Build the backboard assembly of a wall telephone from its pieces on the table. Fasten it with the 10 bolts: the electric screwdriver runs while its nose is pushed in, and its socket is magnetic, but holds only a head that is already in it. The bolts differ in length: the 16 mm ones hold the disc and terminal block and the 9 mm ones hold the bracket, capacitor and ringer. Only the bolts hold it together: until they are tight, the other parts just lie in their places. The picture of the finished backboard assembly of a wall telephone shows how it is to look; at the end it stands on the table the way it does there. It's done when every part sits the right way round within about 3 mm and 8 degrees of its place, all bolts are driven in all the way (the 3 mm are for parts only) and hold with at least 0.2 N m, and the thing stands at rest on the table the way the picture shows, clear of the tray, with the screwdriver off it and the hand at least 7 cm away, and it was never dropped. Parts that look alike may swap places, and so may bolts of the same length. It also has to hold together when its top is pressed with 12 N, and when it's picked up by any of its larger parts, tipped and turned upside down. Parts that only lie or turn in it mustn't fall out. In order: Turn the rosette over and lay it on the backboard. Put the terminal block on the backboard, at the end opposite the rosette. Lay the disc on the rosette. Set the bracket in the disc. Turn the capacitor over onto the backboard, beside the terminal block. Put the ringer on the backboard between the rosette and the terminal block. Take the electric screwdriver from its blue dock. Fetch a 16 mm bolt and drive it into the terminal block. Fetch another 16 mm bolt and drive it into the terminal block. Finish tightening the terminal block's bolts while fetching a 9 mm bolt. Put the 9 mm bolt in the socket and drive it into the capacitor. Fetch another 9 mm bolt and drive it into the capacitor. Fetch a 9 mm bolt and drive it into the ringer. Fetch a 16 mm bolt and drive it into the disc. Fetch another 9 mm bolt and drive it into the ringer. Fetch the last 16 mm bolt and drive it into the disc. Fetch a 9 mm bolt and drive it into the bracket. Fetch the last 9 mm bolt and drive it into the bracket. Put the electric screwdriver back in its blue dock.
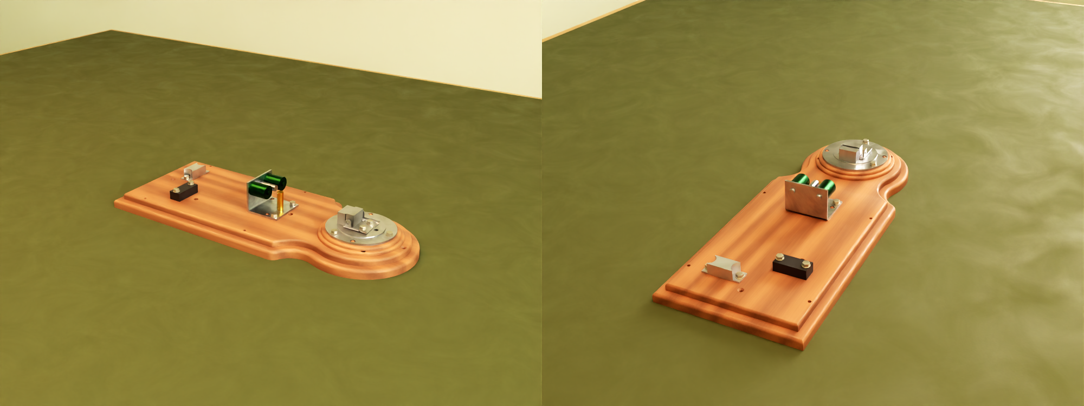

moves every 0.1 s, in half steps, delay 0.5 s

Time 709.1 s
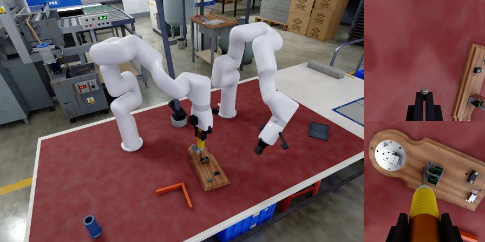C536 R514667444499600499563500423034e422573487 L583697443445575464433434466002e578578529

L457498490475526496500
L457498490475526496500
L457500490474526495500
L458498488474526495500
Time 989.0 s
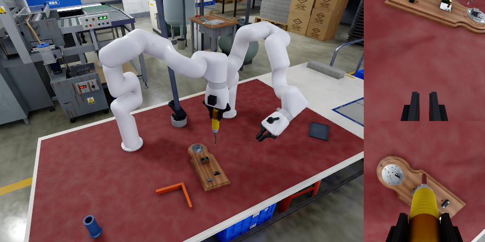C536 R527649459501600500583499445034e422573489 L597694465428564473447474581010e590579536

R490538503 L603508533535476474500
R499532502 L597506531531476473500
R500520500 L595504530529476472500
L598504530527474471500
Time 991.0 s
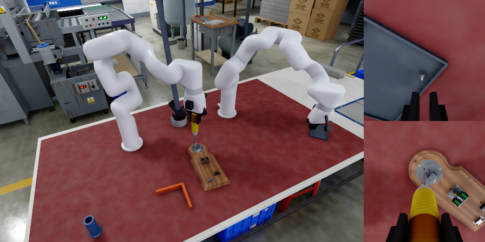C536 R508660467500600500583500445034e409574499 L678703493500598521400500497010e601587527

hold
hold
hold
hold
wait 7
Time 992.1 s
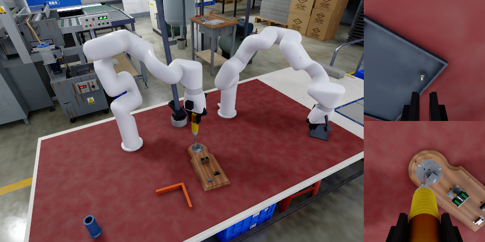C536 R508660467500600500583500445034e409574499 L678703493500598521400500498010e601587527

hold
hold
hold
hold
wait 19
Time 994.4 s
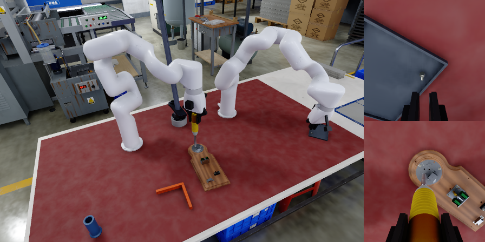C536 R508660467500600500583500445034e409574499 L678703493500598521400500498010e601587527

hold
hold
hold
hold
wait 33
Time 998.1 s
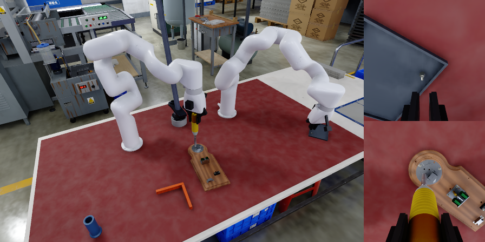C536 R508660467500600500583500445034e409574499 L678703493500598521400500498010e601587527

hold
hold
hold
hold
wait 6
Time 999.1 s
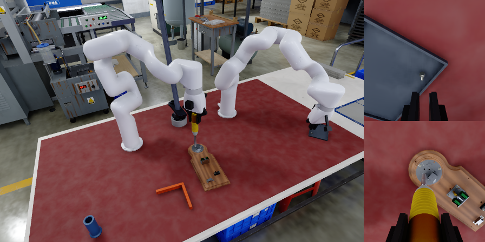C536 R508660467500600500583500445034e409574499 L678703493500598521400500498010e601587527

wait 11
R501498498 L501502498500500500505
R504500495 L504512495502500501500
R506502495 L504520495502502501500
R504502498 L501520496502502501500
R502502501 L502512497500500500497
L501512498500500500500
R500500500 L500512500502498501500
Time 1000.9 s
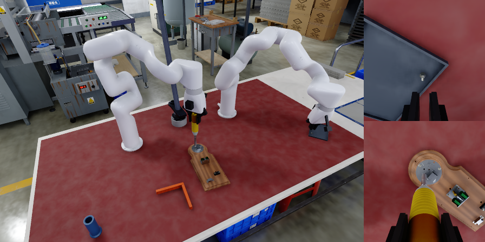C536 R508661467500600500583500445034e409574499 L678704493499598521400500497013e602587526

L502506501500492500500
L503500500500484500500
R500498500 L503500502500474500500
L502500501500468500500
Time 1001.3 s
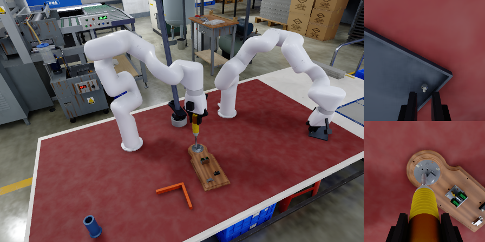C536 R509662467500600500583500445034e410574498 L678707492499598522400499498012e603589525

L504498501500466500500
L502500501500466500500
L502502501500464500500
L502500501500464500500
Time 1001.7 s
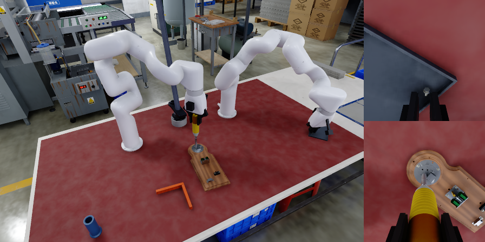C536 R509662466500600500583500445034e410574498 L679708492496598522401499486011e604590524

L502500501500464500500
L502498501500464500500
L500500503500464500500
L500500503500464500500
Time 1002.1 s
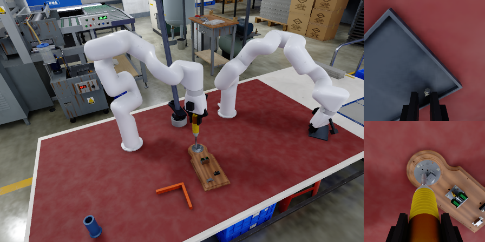C536 R509662466500600500583500445034e410574498 L679708492491598520408499460011e606592523

L502500501500464500500
L502500501500464500500
L499502502500464500500
L499500502500466500500
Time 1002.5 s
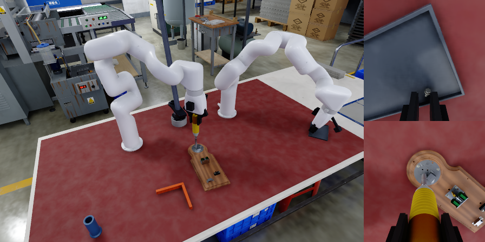C536 R509662466500600500583500445034e410574498 L679708493486598517422499437011e607593523

L500500500499470502500
L502498501500476500500
L500492503500484500500
L498484499499496502503
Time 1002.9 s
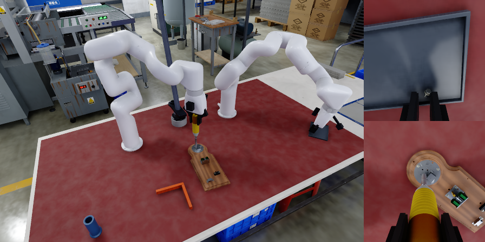C536 R509662466500600500583500445034e410574498 L680708493482598512442500418011e607593522

L499484502502506504500
L498488503505512506500
L498488503506520509497
L498486503507522510500
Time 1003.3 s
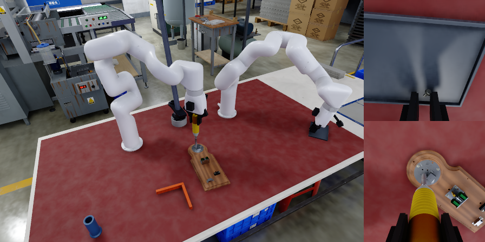C536 R509662466500600500583500445034e410574498 L680707493480598508458499409011e607593523

L498488503507518508500
L498494503505512506500
L499498502502504504504
hold
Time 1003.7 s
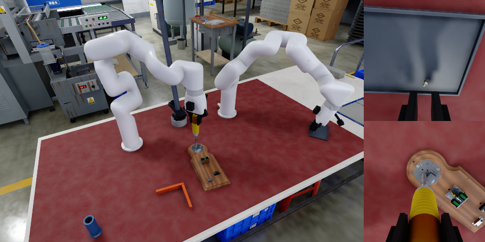C536 R509662466500600500583500445034e410574498 L679704494476596513451499413014e608593523

hold
hold
hold
hold
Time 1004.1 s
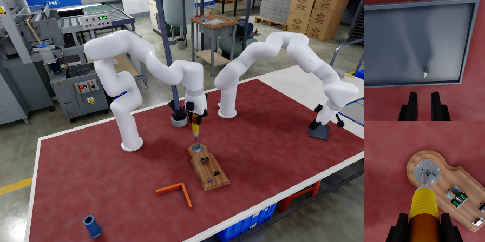C536 R509662466500600500583500445034e410574498 L679703494473595518443500418008e609595522

hold
hold
hold
Re505504524
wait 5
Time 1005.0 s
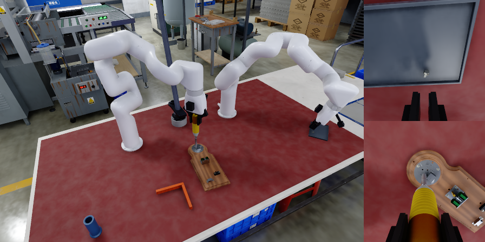C536 R509662466500600500583500445034e411574500 L679703494473595518443500418008e609595522

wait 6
R499498502498500499500
hold
R499498502
hold
R499500502
R500502500
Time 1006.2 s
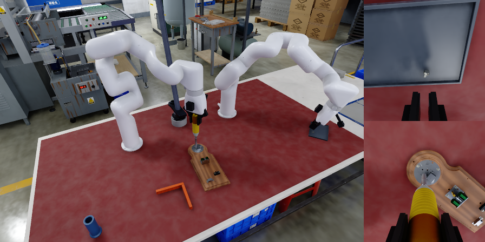C536 R509662466500600500583500445034e411574501 L679703494473595518443500418008e609595522

R500504500
R500504500
R500504500
R500504500
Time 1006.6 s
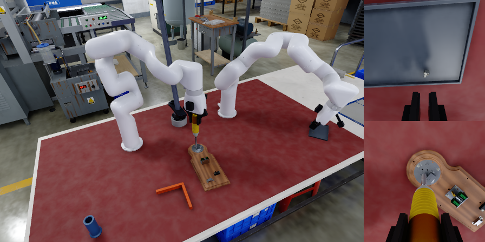C536 R509662467501600499583499445034e410574502 L679703494473595518443500418008e609595522

hold
hold
hold
hold
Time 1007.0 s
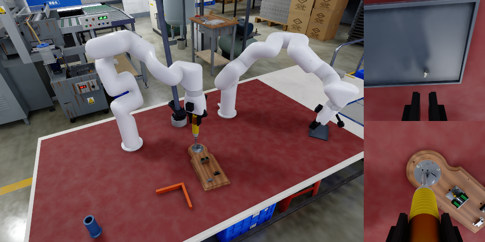C536 R509663467501600499583499445034e411574501 L679703494473595518443500418008e609595522

hold
hold
hold
hold
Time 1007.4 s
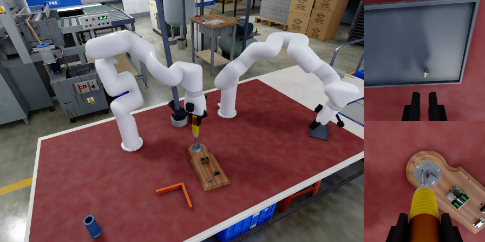C536 R509663467501600500583499445034e411574501 L679703494473595518443500418008e609595522

hold
hold
hold
hold
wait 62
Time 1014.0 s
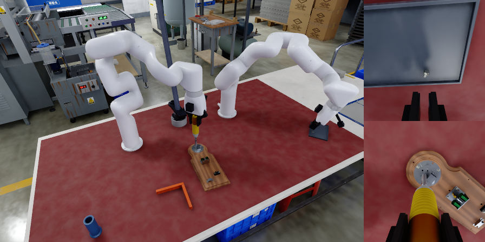C536 R509663467501600499583499445034e411574501 L679703494473595518443500418008e609595522

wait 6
L500506500501504498500
L498516499500510497500
L496520499500510497500
L497518500501506498500
L500514500
L500514500
L500508500
hold
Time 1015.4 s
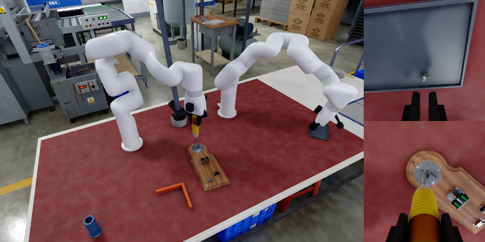C536 R509663467501600499583499445034e411574501 L678706494475595520439501421008e609595521

hold
hold
hold
hold
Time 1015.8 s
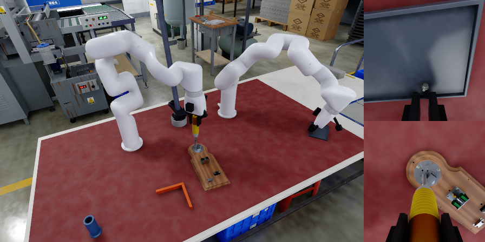C536 R509663467501600499583499445034e411574501 L678708494476595520438501421008e609596520

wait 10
L500504500
L500508500
L500506500
L500502500500500500491
hold
hold
hold
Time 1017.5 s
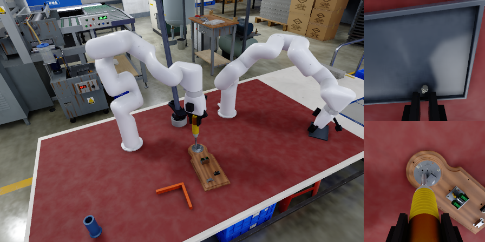C536 R509663467501600499583499445034e411574501 L678709494476595520438501421008e609596520

hold
hold
L500500500
L500490500
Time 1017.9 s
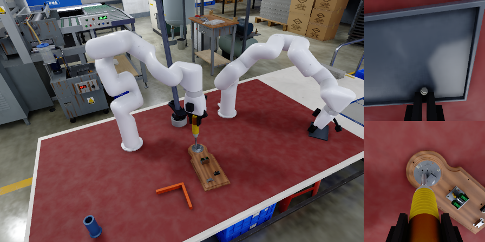C536 R509663467501600499583499445034e411574501 L678709494476595520438501421002e609596520

L500478500
L501474498
L500480500
L500490500
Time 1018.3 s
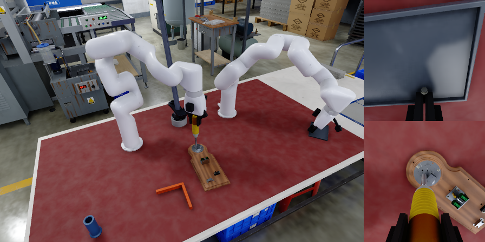C536 R509663467501600499583499445034e411574501 L678709494476595520438501421002e609596520

hold
hold
hold
hold
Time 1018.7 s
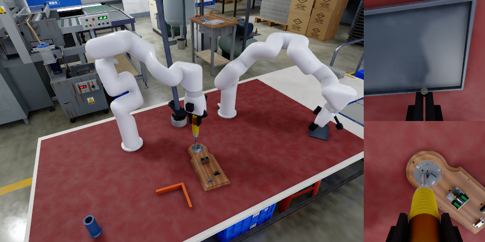C536 R509663467501600499583499445034e411574501 L678705494476595520438501421002e608595521

hold
hold
hold
hold
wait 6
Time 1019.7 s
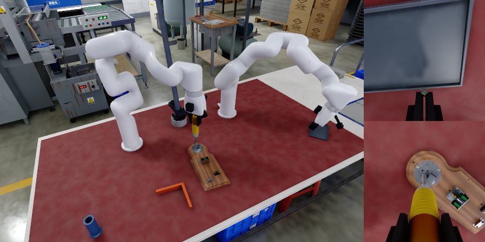C536 R509663467501600499583499445034e411574501 L678704494476595520438501421002e608595521

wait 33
R500500500 L497494500500502500500
R500504500 L493480500499504502500
R500508500 L480474493496508505500
R500512500 L457482487493516510500
R498512499 L437496484489524514500
R497510500 L431498482488528516500
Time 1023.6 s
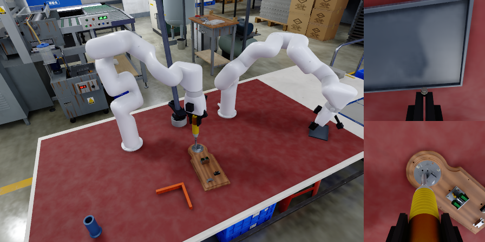C536 R509663467501600499583499445034e411574501 L678704494476595521438501422002e608594521

R497510500 L429496481487528517500
L425496480485530519500
L428498483487528517500
L426498481485528519500
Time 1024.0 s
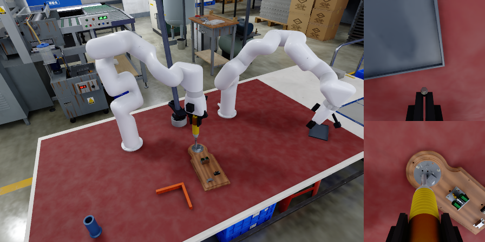C536 R509664467500600500583500445034e411574501 L669700492472594519429493430002e604590524

L427498480484528518500
R500510500 L426496481482528517500
L427496480482528517500
L426498481482526517500
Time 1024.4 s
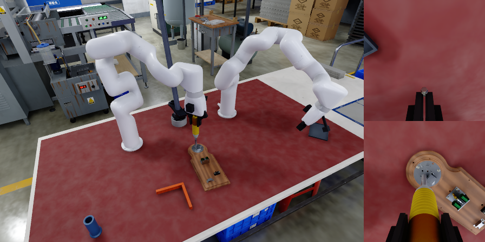C536 R509664467500600500583499445034e411574501 L653700488464592516418477448002e599586527

R497508500 L426498481482526517500
R497510500 L429496481481526515500
L425496480481526515500
L426496481479526514500
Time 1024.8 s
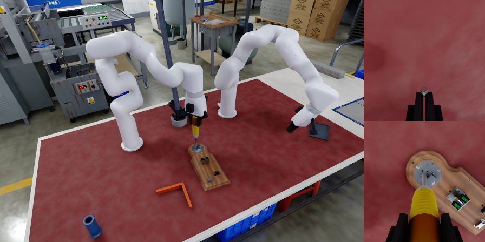C536 R509665467500600499583500445034e412574501 L637699483455588513413460471002e596583529

L429498481479526514500
L426498481478524516500
L425496480478524516500
L428496483476524515500
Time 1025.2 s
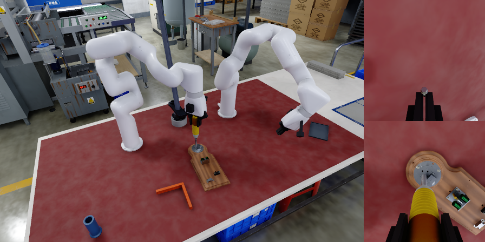C536 R509665467500600499583499445034e411574501 L621698479448585511415448495002e592581531

R498510499 L427496480476524515500
L426498481476524515500
L426498481475522513500
L428496483475520513500
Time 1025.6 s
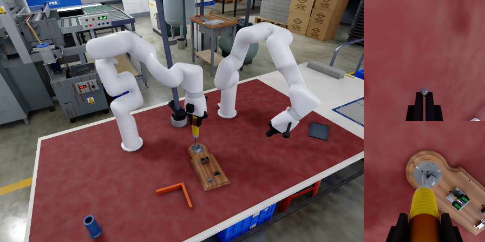C536 R509665467500600499583500445034e411574501 L605698475440580508422440520002e588579532

L429496481475520513500
L429496481473522512500
L423498482472522514500
L426498481473520512500
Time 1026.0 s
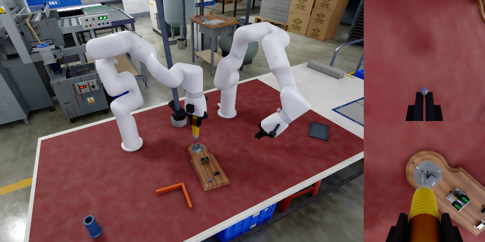C536 R509665467500600500583500445034e412574501 L589697471434575506435439545002e585578532

L427498480470518513500
L426496481470518513500
L431496482472518511500
L429496481472518511500
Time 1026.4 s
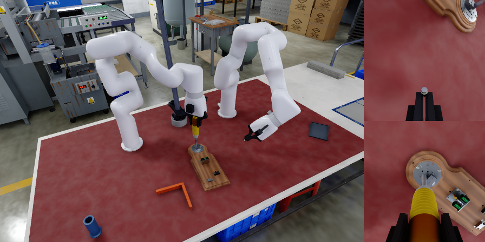C536 R509665467500600500583500445034e412574501 L572696467427569503450444566002e583578532

L425498483470518513500
L426498481469516511500
L429496481470514510500
L426496481468514509500
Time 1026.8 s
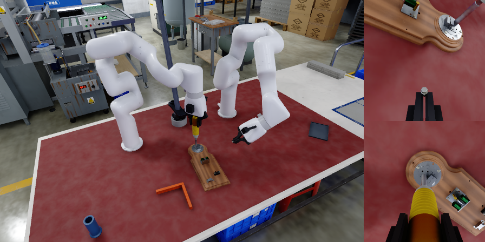C536 R509665467500600500583500445034e411574501 L557696462422562500465457583002e581578530

L430496479468514509500
L431498482470514510500
L444504485474510508500
L462514491482506507500
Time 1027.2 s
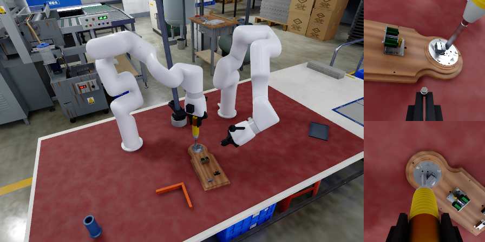C536 R509665467500600500583500445034e411574501 L540695459416555497480475595002e581579527

L476526495490504503500
L492536497
L498540499
L500534500
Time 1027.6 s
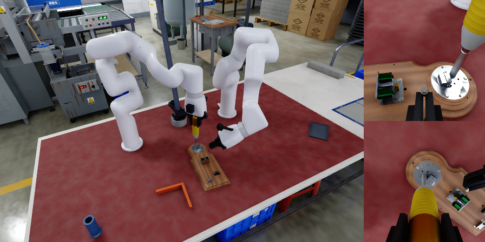C536 R509665467500600500583500445034e411574501 L526695455413549494491496600002e581581523

L500522500
L503516500
L503512500
L500506500499500502500
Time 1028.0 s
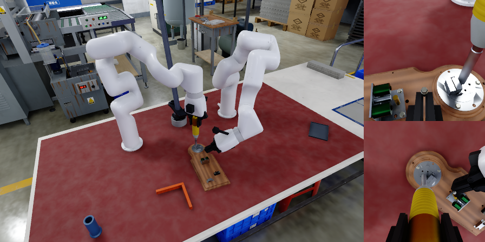C536 R509665467500600500583500445034e411574501 L523702454412547494493500600002e584586516

hold
hold
hold
Re506504522 Le490498497
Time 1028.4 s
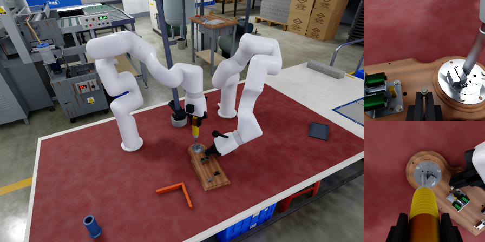C536 R509665467500600500583500445034e411574501 L523706454412547494493500600002e586588513

hold
R499508502
hold
hold
